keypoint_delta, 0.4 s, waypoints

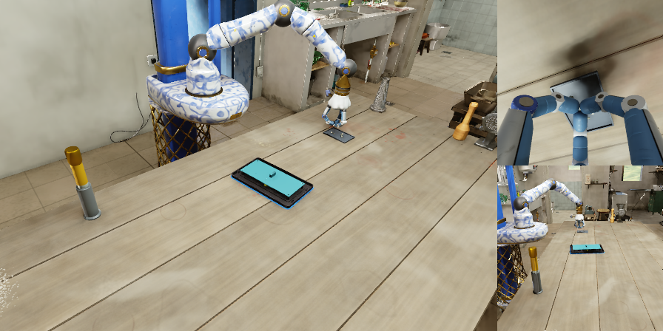R 403 643 1261, 0 100 0, 99 0 -14, 3, tips 0 -10 131, 8 4 131, -8 5 131. Base. Camera 679, 2 57 82, 100 -4 0

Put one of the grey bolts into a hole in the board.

R416491383504500500495500501t500503498i495497497m505498497
